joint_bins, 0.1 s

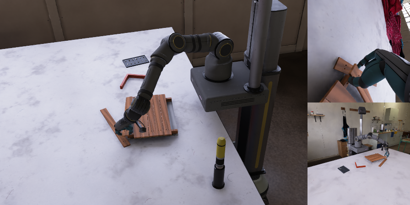R joints -15 66 38 66 -80 68 72, 551 234 811, -16 -36 -92, 98 -13 -12, 16, tips 13 20 104, 13 60 105, 5 38 53. Torso joints 532. Base. Camera 545 1378 1802, -9 -80 -59, -99 16 -6

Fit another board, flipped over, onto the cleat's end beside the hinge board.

127 129 128 127 128 128 128 6 128 128 128 128 128 128 128 128 128 128 128 128 128
